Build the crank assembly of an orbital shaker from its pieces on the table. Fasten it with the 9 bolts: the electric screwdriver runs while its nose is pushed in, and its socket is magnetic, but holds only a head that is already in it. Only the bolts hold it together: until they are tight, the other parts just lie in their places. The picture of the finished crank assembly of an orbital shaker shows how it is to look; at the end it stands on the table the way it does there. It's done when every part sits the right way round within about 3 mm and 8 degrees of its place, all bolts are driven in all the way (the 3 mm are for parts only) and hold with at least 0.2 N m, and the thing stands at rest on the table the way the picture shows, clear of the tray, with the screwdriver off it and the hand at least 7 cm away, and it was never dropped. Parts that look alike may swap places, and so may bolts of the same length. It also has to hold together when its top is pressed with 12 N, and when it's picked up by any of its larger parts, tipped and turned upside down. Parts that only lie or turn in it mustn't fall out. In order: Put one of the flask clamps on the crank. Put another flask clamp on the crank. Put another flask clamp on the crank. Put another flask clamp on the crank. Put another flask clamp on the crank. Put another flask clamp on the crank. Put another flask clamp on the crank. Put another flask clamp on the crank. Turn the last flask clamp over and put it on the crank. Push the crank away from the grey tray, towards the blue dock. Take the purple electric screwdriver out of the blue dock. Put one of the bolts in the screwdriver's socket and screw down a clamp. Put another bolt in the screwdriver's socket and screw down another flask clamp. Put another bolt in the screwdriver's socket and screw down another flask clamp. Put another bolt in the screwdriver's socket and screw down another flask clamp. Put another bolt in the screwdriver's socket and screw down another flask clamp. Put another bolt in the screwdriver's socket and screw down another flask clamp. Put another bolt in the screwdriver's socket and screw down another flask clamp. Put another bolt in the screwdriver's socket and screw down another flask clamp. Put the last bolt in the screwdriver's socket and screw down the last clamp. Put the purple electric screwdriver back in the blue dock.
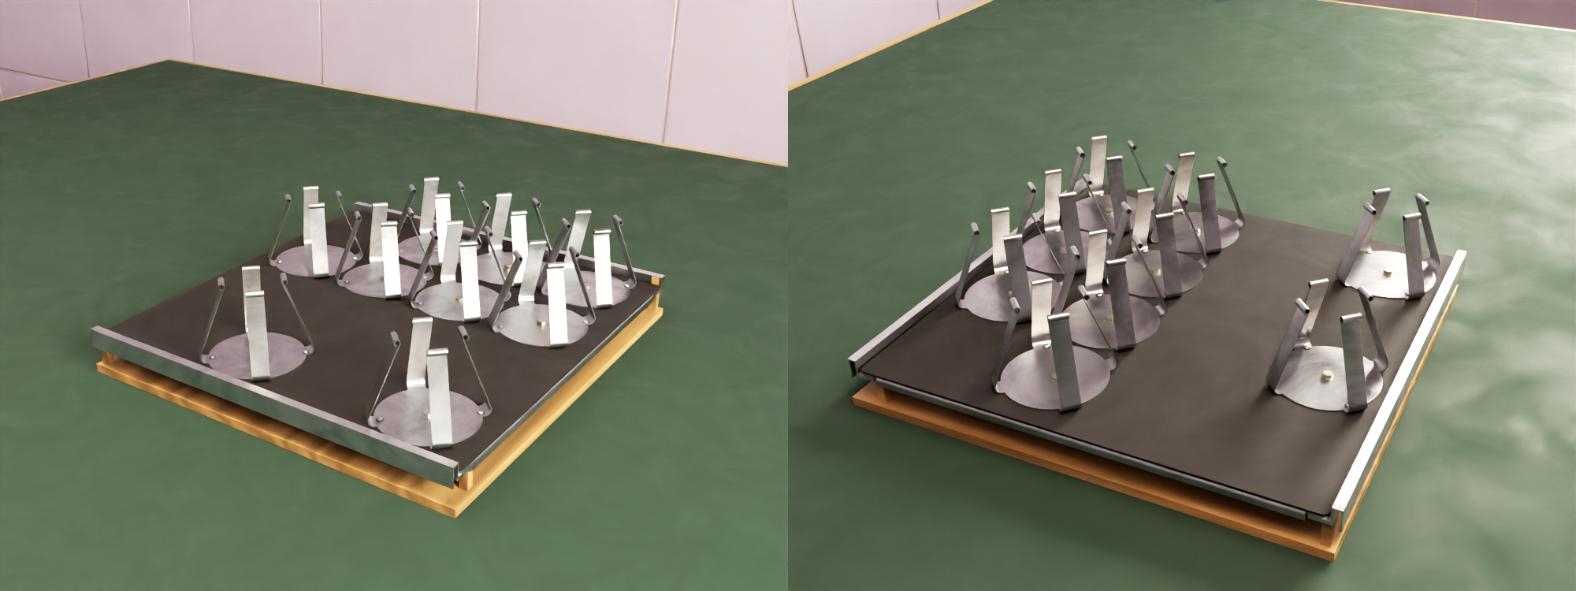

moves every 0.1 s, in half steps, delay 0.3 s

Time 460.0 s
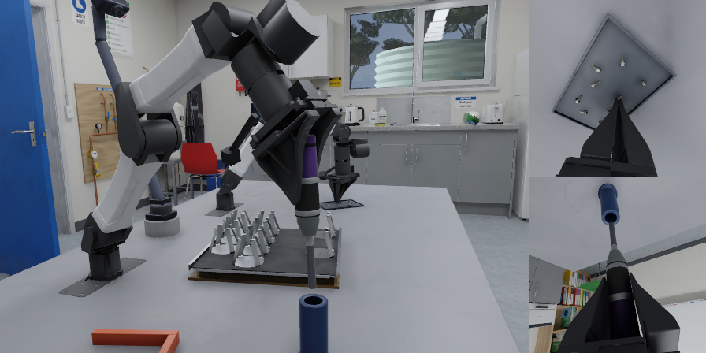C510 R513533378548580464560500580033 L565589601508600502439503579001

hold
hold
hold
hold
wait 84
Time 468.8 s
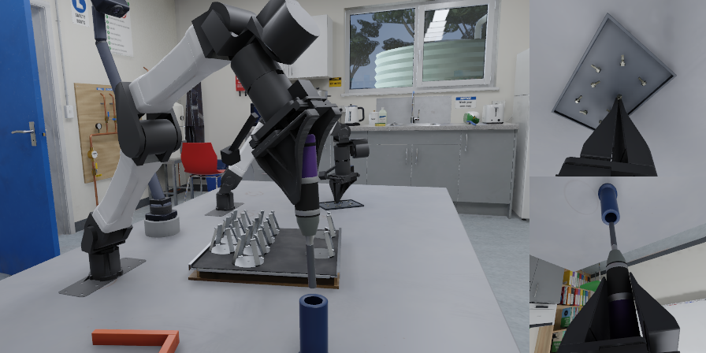C510 R513533378548580464560500580033 L565589601508600502439503579001

R520484503496498491500
R534482510495498487500
R559484528493492483500 L500498504
R587486549494488479500 L499494503
R609482568492482475500 L499484498500500500500
R625478581492480469500 L500472494498500501500
R630478592493480466500 L498456494
R628480599495480465500 L497444497
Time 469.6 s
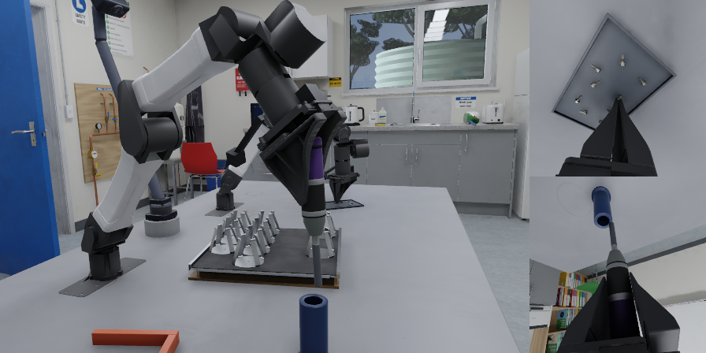C510 R517534383550580467557499582033 L565589602508600502439503579001

R623476608494480464500 L499440486490492497500
R620472616495480461500 L501446465480482493500
R610470619497482460500 L507464431459466484500
R605466617499482460500 L516482395436448474500
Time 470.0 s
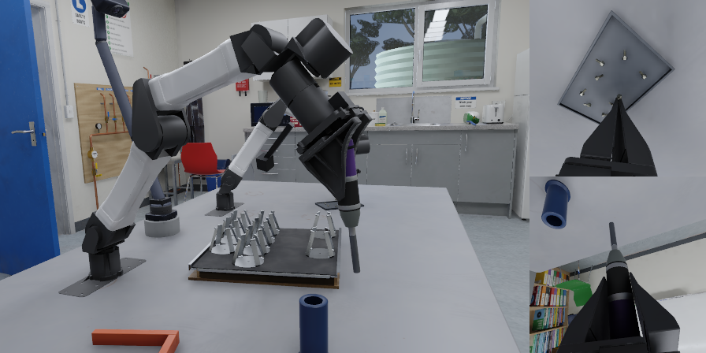C510 R532536398559576473547496588033 L566584601509600502439504579001

R598464620501482459500 L517492366412434469500
R589462626501482461500 L519486348393426465500
R582460635503482460500 L511462345383428467500
R577458639506482461500 L501436351378436469500
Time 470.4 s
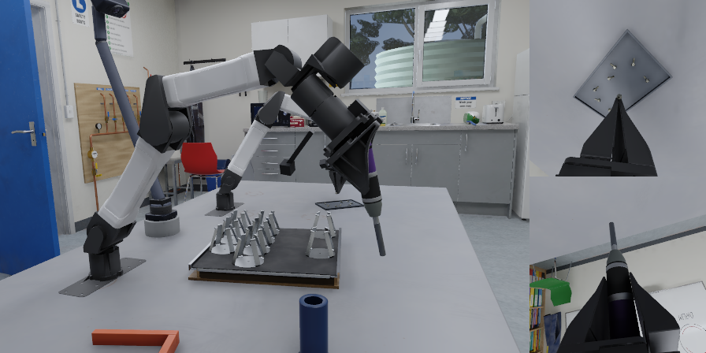C510 R545538418568570481535491593033 L565579595513599492432515572001

R571458644508482460500 L494418373390452473500
R565458646508482460500 L495414401411468477500
R553458647510480461500 L504422434439480481500
R542456647510480461500 L509440462464486486500
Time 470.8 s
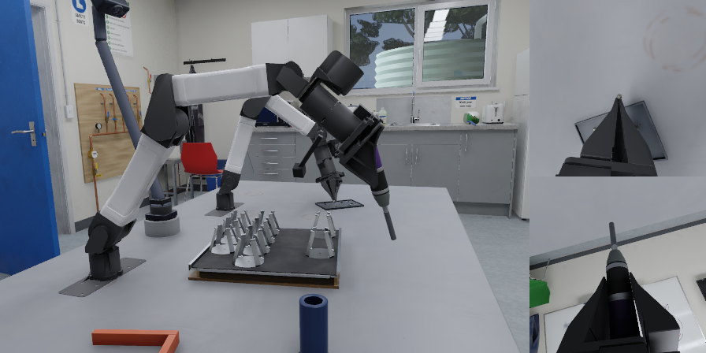C510 R554539439576564491523486596033 L559581575529585456416545531001

R533452646513482462500 L510460481482492492500
R525450647515482462500
R518448648517482461500
R511448651517480463500
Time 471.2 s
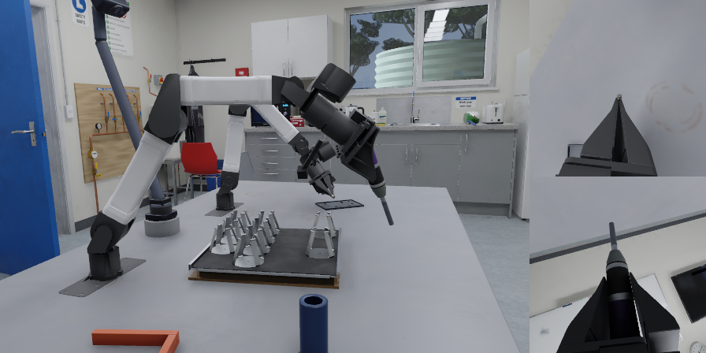C510 R559540462582557503509481598033 L555573564542564435417556502001

R505446651520480464500
R501444653520480464500
R489446651523480465500
R480450650525480466500
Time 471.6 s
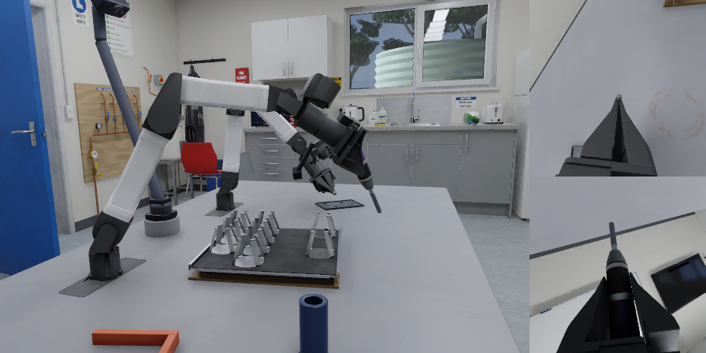C510 R558541485585551516496476597033 L556571563544561434418557499001

R471452647526480468500
R464450646528480467500
R457444640530480467500
R452438633532482468500
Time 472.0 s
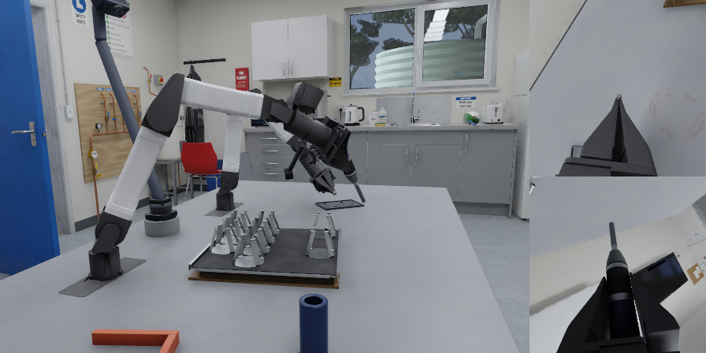C510 R553541508585543530482470594033 L556571563544561434418557499001

R461442617530484468500
R475450598527488472500
R495454573524494475500
R512454551
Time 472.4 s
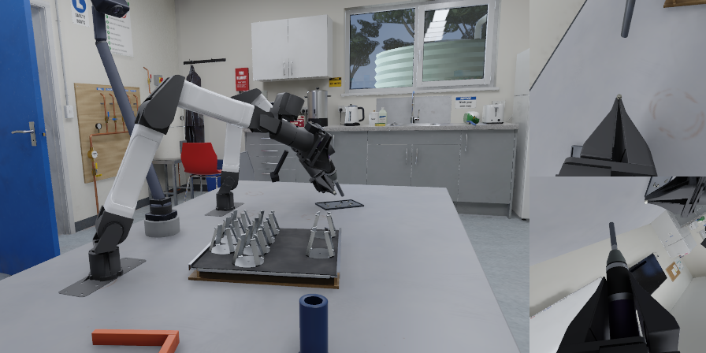C510 R544543529582536543469465588033 L556571563544561434418557499001

hold
R522458517
hold
hold
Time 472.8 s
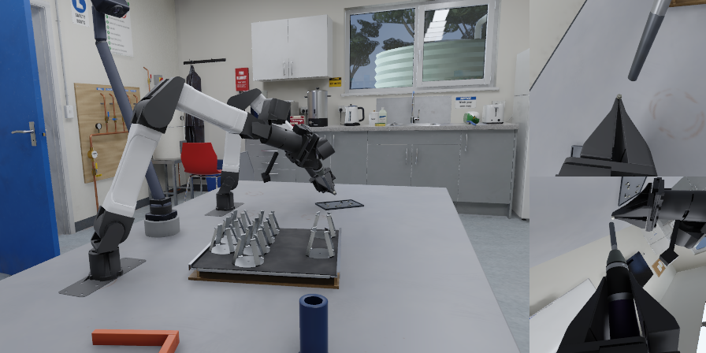C510 R538542541581529551461460583033 L556571563544561434418557499001

hold
hold
hold
hold
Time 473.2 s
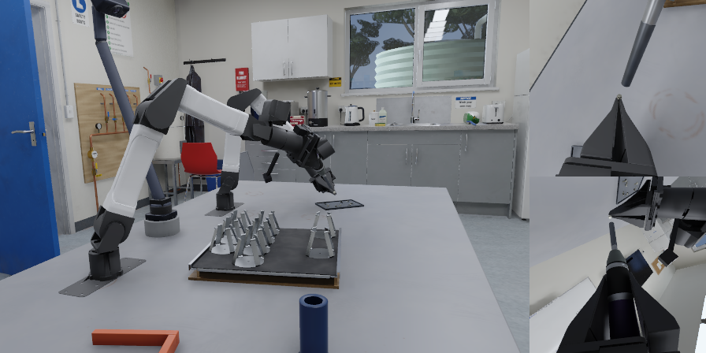C510 R539542543581528551461460583033 L556571563544561434418557499001

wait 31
L497486493496502495500
L493480488493504492500
L488476486493504494500
L488478486492504497500
L491482488
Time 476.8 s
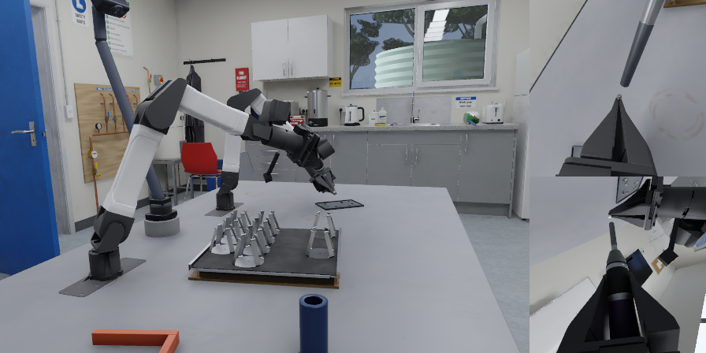C510 R539542543581527551461460583033 L556570563544561434418558499001

hold
L496492495496500501500
hold
hold
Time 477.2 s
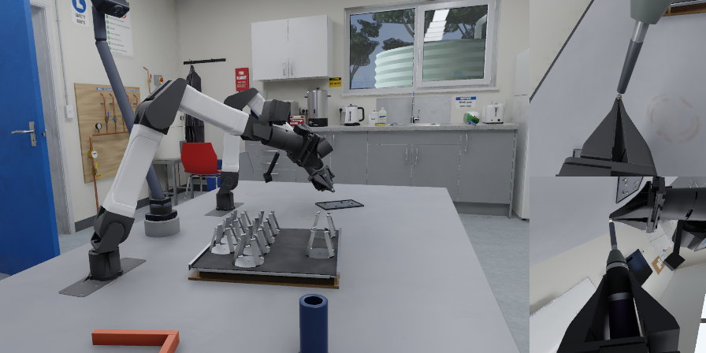C510 R539542543581527551461460583033 L554568561544559432419559499001

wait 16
L497492499
L495490498
L495488498
hold
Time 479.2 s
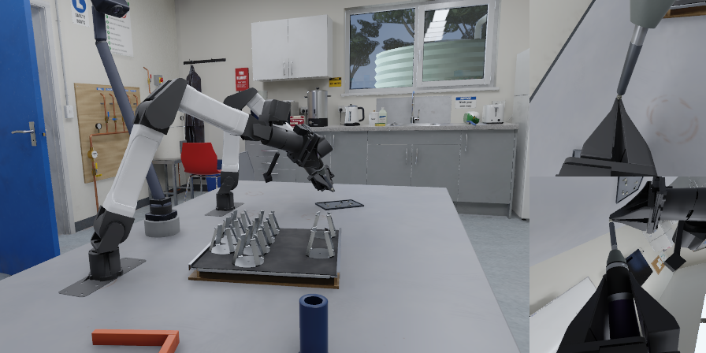C510 R539542543581527551461460583033 L554568561544559432419559498001

hold
hold
hold
hold
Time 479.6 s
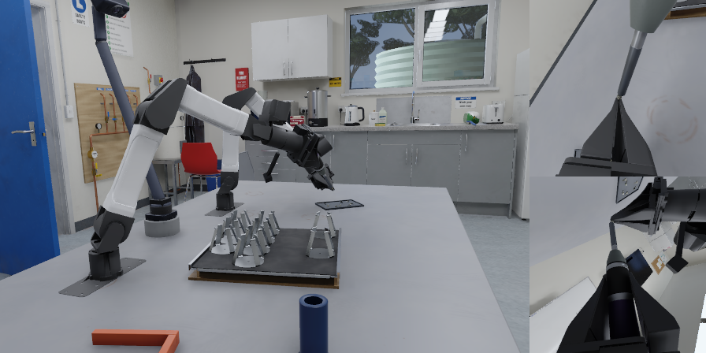C510 R539542543581527551461460583033 L554567561544558432419559498001

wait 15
L497494497
L498492494
L498490494
L498488494
R514464507 L495488493496502501500
R514466507510502487500 L494486491494504502500
R511472506509500490500 L491484488492506501500
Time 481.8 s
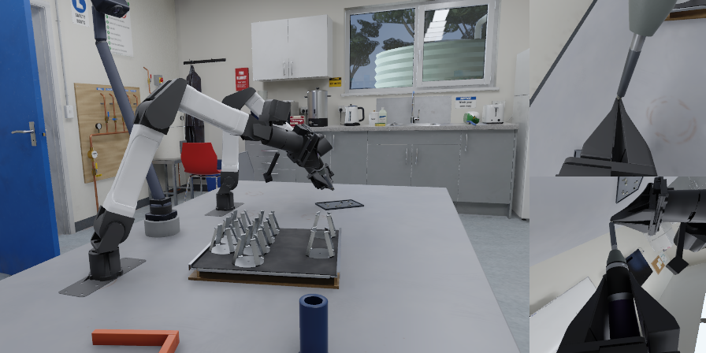C510 R539542543581527551461460583033 L554566560544558432419559499001

R509478507508500493500 L488480486490508502500
R507482508505496491500 L487476484491510504500
R506484509503494490500 L484474483491514506500
R506486509500492489500 L484474481494518507500
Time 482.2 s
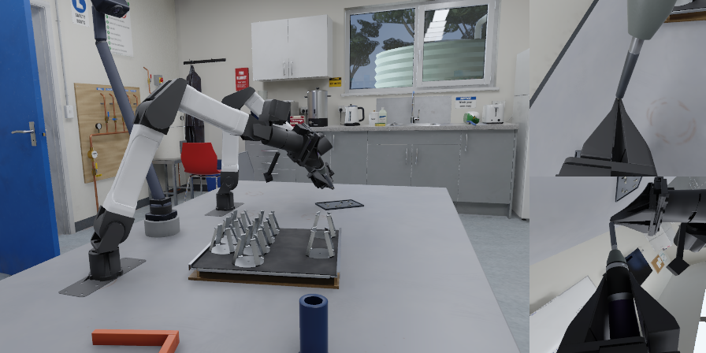C510 R540542543582527551461460583033 L554566560544558431419559499001

R503490507497488488500 L482480481495522509500
R502492506495488487500 L477486481496524512500
R500494506495486487500 L475488482494524513500
R501494508495486487500 L474488483495522515500
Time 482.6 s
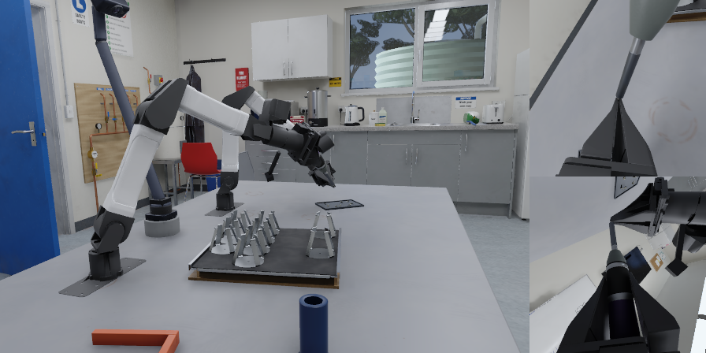C510 R540541543582525552460460582033 L555564560542560432419558501001

R501494508495486487500 L472488483494522513500
R501492508496488489500 L472488483494518511500
R501490508 L474490484
R503482507502494488500 L478494489494510507500
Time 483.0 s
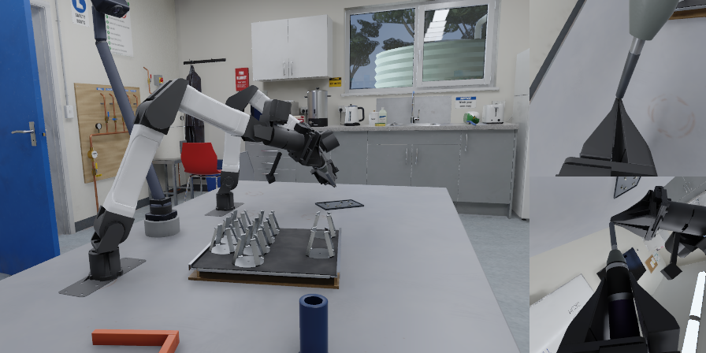C510 R540541542580524555455464582033 L555564560536564432417555508001

R507474508504496488500 L484500493498508505500
R507472508506498487500 L487498494
hold
hold
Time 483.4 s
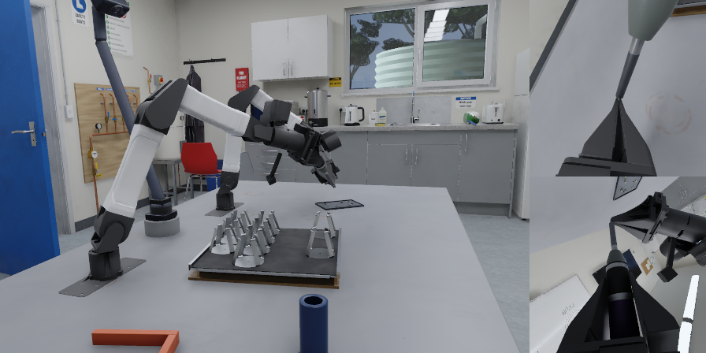C510 R540541543579524556452467581033 L555564560532566432416553511001

L488496492
hold
hold
hold
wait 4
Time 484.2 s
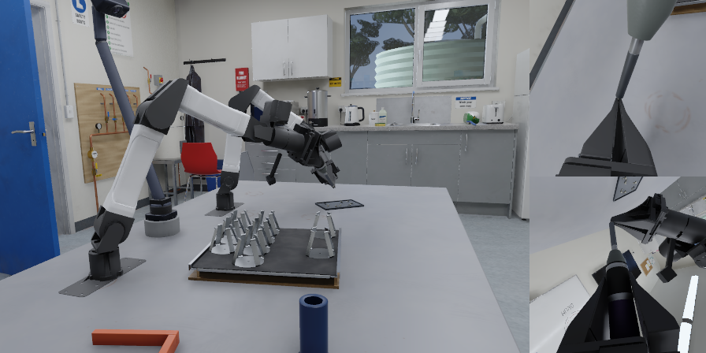C510 R540541543579524557452467581033 L555565560531567433416552513001

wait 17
R509476505506498489500 L487492490493506503500
R507482506504498490500 L484490487489506504500
R507486506503496490500 L483486485490510506500
R505488507500492489500 L480482482490514508500
R505488507497490488500 L480480482492518512500
R503488507497488486500 L477482481494520513500
R503490507494486485500 L476484484495520515500
R502492506494486485500 L473486485496520517500
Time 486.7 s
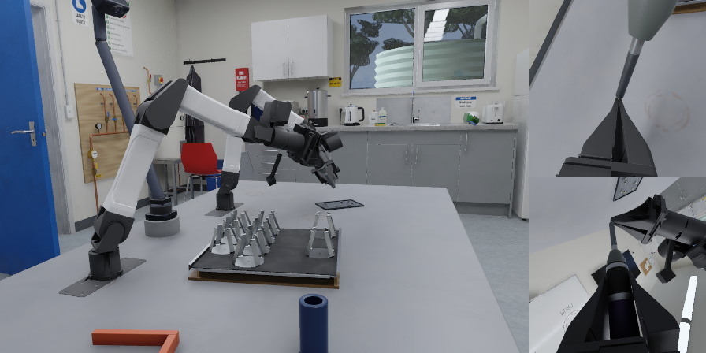C510 R540542542579523557451468581033 L555565560530568433415551514001

R503492507494484485500 L473488485496520517500
R503494507494484485500 L473488485497520519500
R503494507494484485500 L472488483499520518500
R501492508494486485500 L472486483499520518500
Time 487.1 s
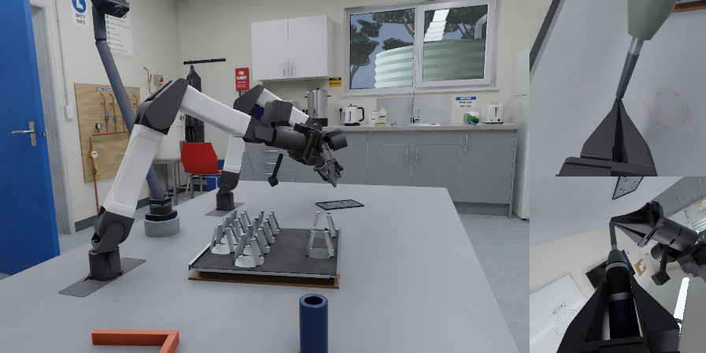C510 R540541542577522560446472580033 L555564560524571433415548520001

R501492508494486485500 L470486484497520519500
R501492508494486485500 L468486485497518519500
L468486485494516517500
R503492507497490488500 L468486485493512516500
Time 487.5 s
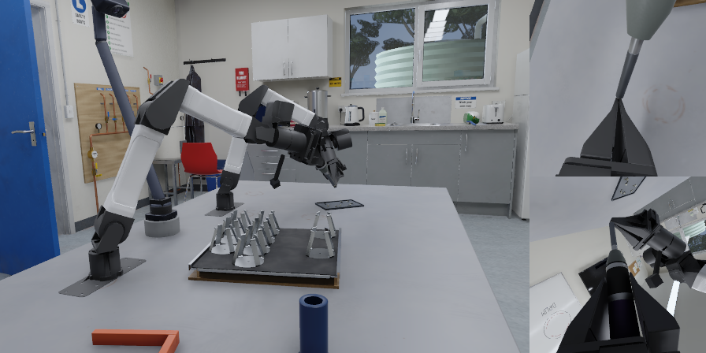C510 R540541542575521563441477577033 L556564559516575436414543528001

R505484507501494487500 L474490489494508511500
R507474508505496485500 L480496493497506508500
R509470507 L484496493497504508500
L486496493496504506500
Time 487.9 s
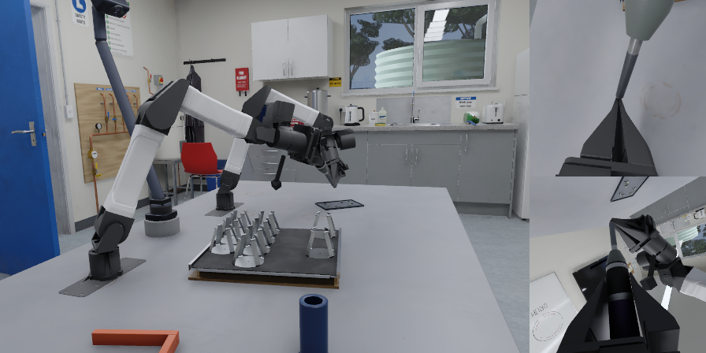C510 R540541542573521565437481576033 L555565559511578438414539534001

hold
L484494491
hold
hold
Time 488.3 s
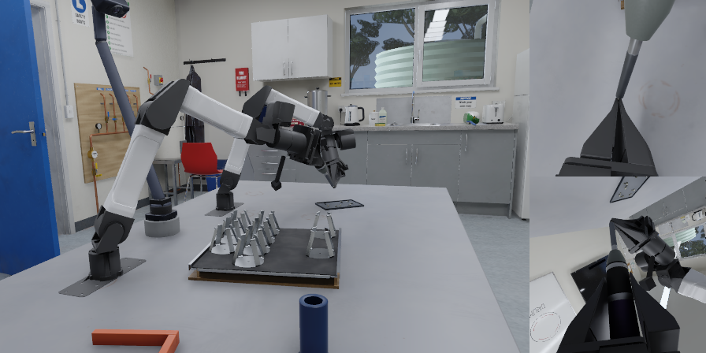C510 R540542542572521566437482575033 L555565560510578439414538535001

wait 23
R509474507506498487500 L483492490492504507500
R507480506504498490500 L482490488490504508500
R505486507503496490500 L479486485489506511500
R505488507500494489500 L477482481488508513500
R505490507 L475480482489512515500
R505490507497492488500 L475480482491512516500
R505490507497490488500 L474482484493514516500
R505490507497490486500 L473482485494514517500
R505492507497490488500 L473482485494512517500
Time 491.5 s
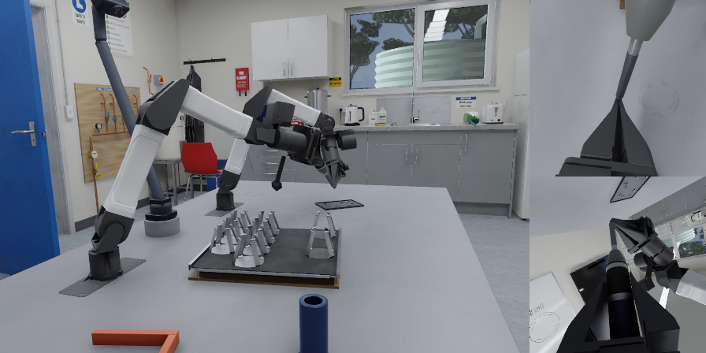C510 R540542542572521566436483575033 L555565559508579439414537536001

hold
R505486507500494489500 L474484489493506514500
R507476506504496488500 L480490493495504509500
R509470505505496485500 L483494496497504508500
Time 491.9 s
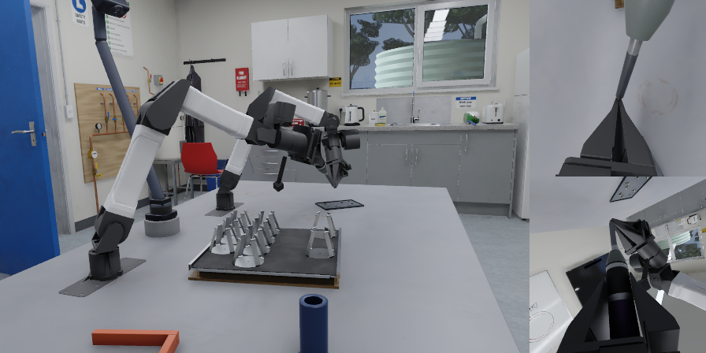C510 R540542542570520568433486573033 L555565559504580441415534541001

hold
hold
R507472508506498487500
hold
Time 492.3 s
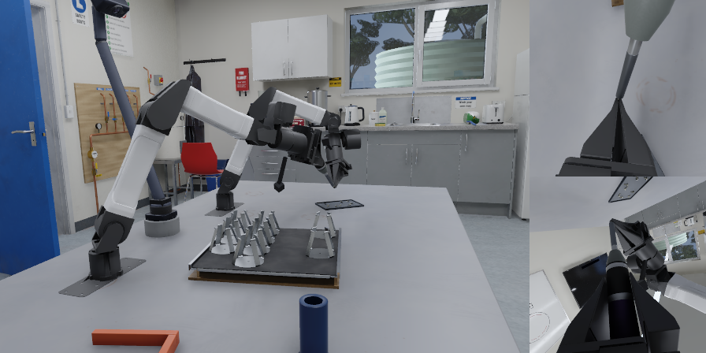C510 R540542542570520569432488572033 L555565560502581442415533542001

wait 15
L486492491
R507480506504498490500 L482490488490502508500
R504484505503500492500 L481486484488502509500
R502488506505502496500 L477484481484500509500
R502490506506504498500 L477480479481496506500
R505488502508506499500 L477478479478494504500
R508484503511510500500 L481474480477490501500
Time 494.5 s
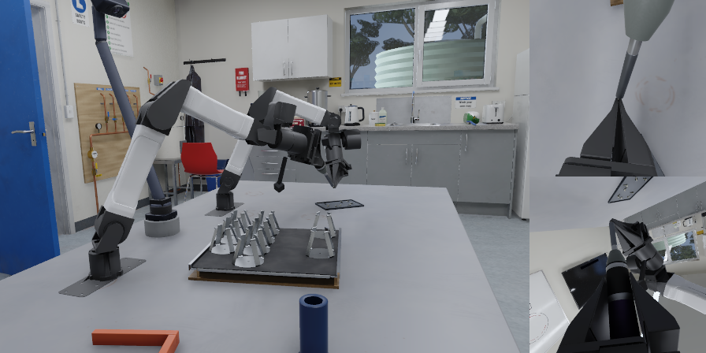C510 R540542542569520569431488572033 L555565560502582442415532543001

R510482503511512500500 L485472478474490500500
R510480503511514500500 L487470477473490498500
R509478501511514500500 L488470477471490499500
R509478501511514500500 L488468477471492499500
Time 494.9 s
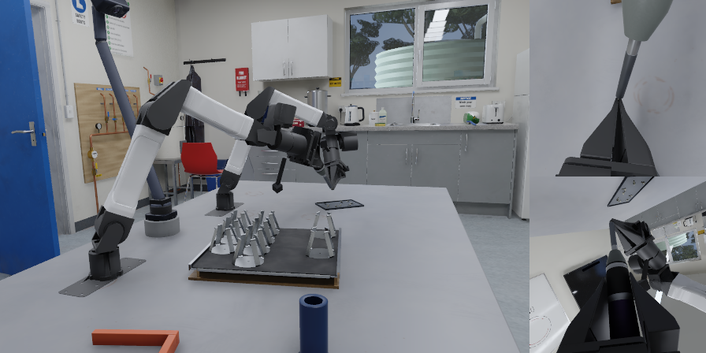C510 R539543543569522569433485572033 L553566560505581441415534539001

R510478498512514502500 L488468475471492499500
R510478498511514500500 L488468475471492499500
hold
R511476500509508496500 L488468477477498501500
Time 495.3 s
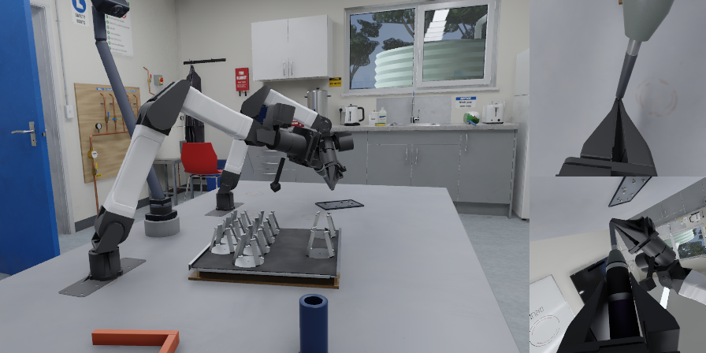C510 R539543543571522566436481575033 L553566561512579439414538533001

R513470501510508492500 L491474482481500501500
R516462502511506489500 L493478488487502501500
R516462502 L494480490
L491480488488502503500
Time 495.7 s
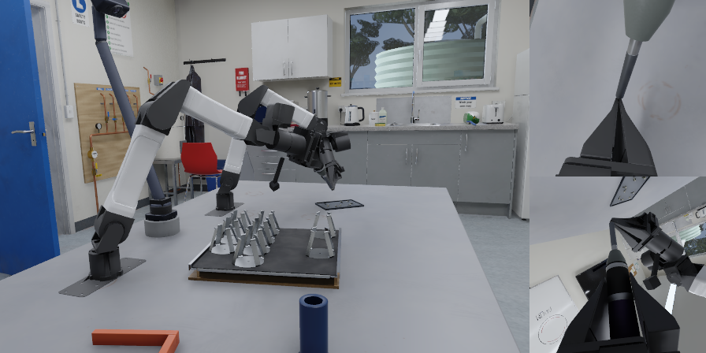C510 R539543543573523564440477576033 L554566560517577438414542529001

R514462503507504486500 L491482488
hold
hold
hold
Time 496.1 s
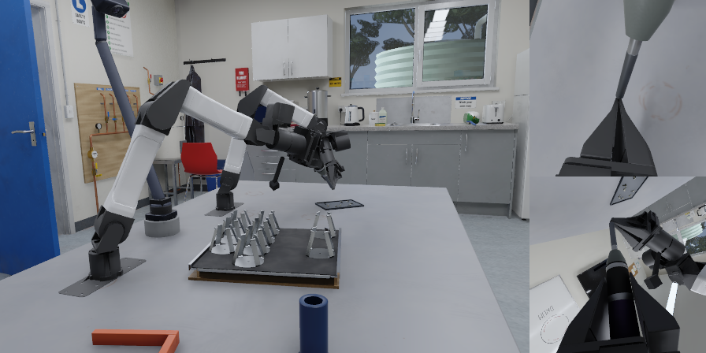C510 R540542543574522564440477577033 L554566561518576437414543528001

hold
hold
hold
hold
hold
R513466501
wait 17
R512470502506502489500 L488482486
R507476501505502491500 L485480484484504504500
R505480502506504493500 L484476481480502504500
R505484502507506497500 L481472480475500502500
R505482502509510501500 L480470478474496500500
R507480501512512502500 L485468478471494497500
R508478499512514502500 L486468476470494495500
R508478499512516502500 L488468475470494495500
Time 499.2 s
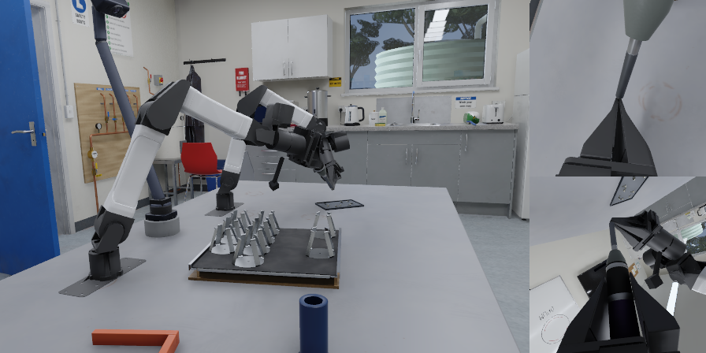C510 R539543543574522564441476577033 L554566561518575437414543526001

R508478499512516502500 L490466474469494493500
R508476499512516502500 L490466476469494493500
R509476501514516503500 L490466476468494491500
R509476501514516503500 L490466476468494491500
